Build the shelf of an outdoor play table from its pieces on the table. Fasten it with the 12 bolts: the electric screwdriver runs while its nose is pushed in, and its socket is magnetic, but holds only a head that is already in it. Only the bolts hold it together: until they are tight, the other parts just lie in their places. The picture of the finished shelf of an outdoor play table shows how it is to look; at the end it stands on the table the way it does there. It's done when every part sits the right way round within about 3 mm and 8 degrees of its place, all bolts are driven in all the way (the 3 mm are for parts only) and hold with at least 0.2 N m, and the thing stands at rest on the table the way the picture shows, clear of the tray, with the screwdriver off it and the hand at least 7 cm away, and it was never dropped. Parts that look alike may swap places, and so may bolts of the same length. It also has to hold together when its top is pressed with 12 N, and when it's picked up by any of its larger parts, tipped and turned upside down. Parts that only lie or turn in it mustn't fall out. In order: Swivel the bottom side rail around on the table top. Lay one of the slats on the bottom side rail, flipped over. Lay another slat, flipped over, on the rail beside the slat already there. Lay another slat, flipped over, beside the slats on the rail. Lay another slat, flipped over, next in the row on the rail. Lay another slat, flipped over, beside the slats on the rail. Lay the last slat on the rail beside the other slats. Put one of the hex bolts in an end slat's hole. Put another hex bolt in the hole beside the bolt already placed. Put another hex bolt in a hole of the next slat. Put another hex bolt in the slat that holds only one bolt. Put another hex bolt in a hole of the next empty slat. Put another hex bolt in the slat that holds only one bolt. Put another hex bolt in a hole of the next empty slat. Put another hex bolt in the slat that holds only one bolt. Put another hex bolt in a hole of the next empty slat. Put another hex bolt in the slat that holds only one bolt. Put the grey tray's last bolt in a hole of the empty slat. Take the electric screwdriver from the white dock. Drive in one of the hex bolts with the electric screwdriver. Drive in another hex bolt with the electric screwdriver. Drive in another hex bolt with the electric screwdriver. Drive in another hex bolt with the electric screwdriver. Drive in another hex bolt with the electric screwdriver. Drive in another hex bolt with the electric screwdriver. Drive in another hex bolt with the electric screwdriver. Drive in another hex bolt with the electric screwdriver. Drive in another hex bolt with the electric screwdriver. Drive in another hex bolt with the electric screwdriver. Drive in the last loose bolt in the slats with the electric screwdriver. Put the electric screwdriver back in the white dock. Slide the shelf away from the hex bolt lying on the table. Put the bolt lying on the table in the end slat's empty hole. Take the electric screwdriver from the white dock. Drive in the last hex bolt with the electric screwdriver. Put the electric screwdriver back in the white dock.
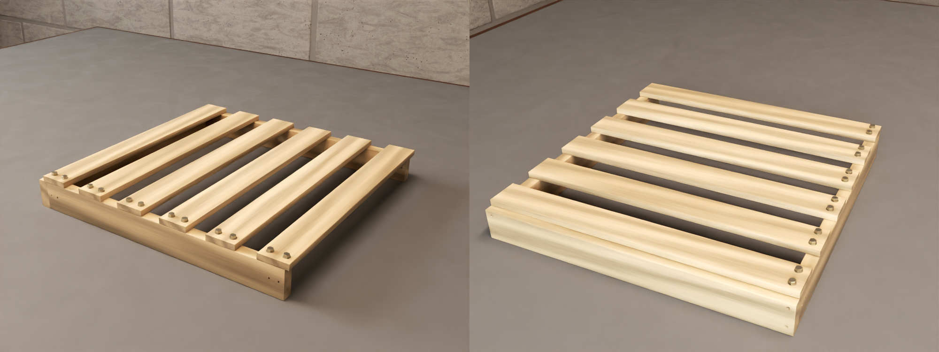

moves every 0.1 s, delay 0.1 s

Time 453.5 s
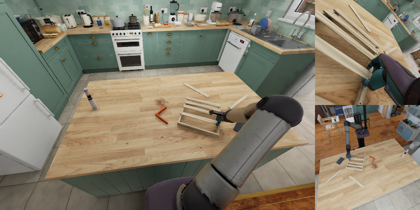C545 R609685391500600500535500594015t515526624i515570625m507544566r490540559l479540553e585565310

hold
R499496499m500501498l500501499
R499493499r499501499l500501499
R499484499500500501500
R498476499501500502500r500501499
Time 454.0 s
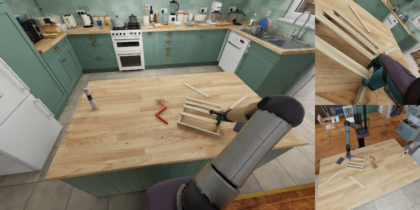C545 R609683391500600500535500594016t515526624i515570625m507545563r490541557l478541551e586564309

R496464500501500504500r500501499
R493455501502500505500e516491462
R490447503502500505500
R486445504502500506500r500501500
R482445506502500506500
